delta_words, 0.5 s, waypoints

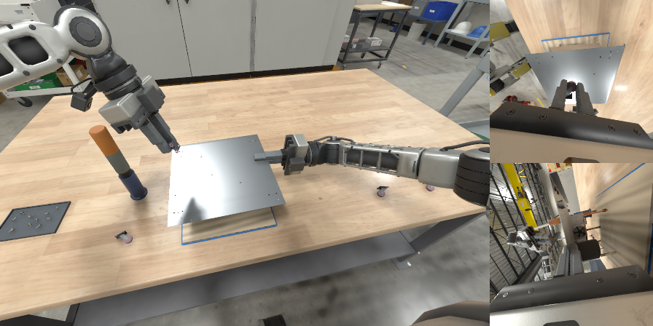R 37 378 381, -99 2 -11, 2 100 0, 1. L -165 274 323, 34 94 -5, 13 0 99, 18. Base. Head -12 46. Camera 495, 0 72 69, 100 0 0

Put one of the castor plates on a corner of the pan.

R near 5 cw 1 tipright 1 close 1 L right 0 close 9 B500500500
